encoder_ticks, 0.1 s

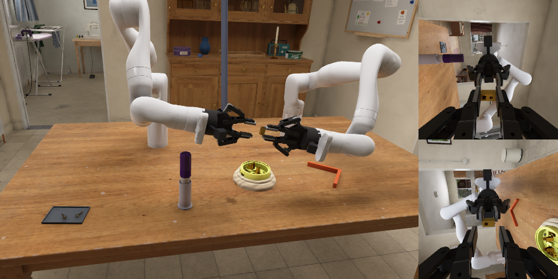R joints -14 47 -12 100 -76 76 53, 548 -79 259, 4 98 -18, -3 -18 -98, 34. L joints -13 68 -27 90 -79 78 63, 560 0 245, -5 -98 17, 1 17 99, 22. Camera 1357 -371 578, -90 20 -39, 20 98 4
1888,2588,1913,3181,1183,2918,2655,34,1897,2819,1735,3072,1153,2936,2762,22

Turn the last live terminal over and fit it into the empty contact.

1868,2561,1955,3146,1247,2964,2618,37,1920,2805,1761,2996,1244,2963,2745,0
